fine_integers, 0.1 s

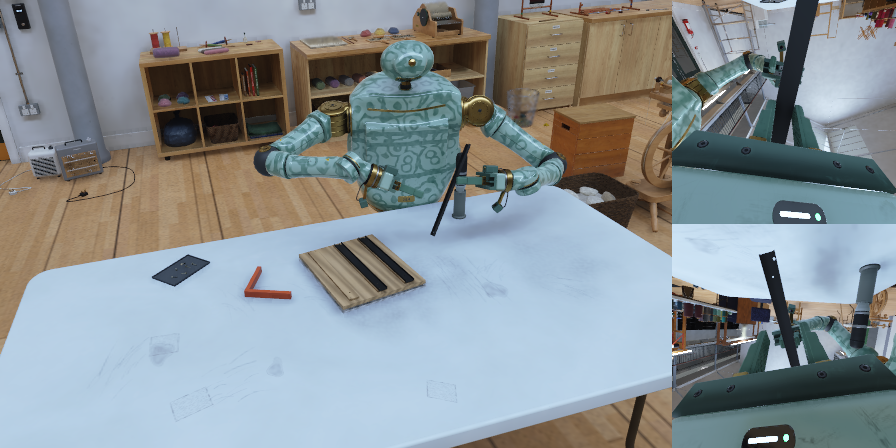R 485 -6 198, 0 90 -43, -94 -15 -31, 43. L 461 120 221, 12 -99 11, 94 15 31, 24. Base. Camera 2011 -198 893, -89 -3 -46, 0 100 -5
48461,-570,19836,-17219,12016,7641,4306,46101,11996,22109,11782,9678,-9113,2409,0,0,0

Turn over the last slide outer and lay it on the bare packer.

47631,3012,20681,-17281,11952,7698,4306,46100,12020,22127,11773,9669,-9116,0,2,3,2
